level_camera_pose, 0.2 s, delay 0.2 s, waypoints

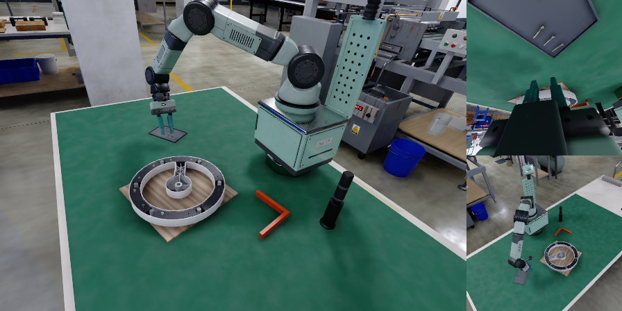R -239 547 912, 20 87 -44, 91 0 41, 26. Camera 616, 4 58 81, 100 -6 0
R440637478520587456591500541026

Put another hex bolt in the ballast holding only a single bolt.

R439638484514584447596500527023
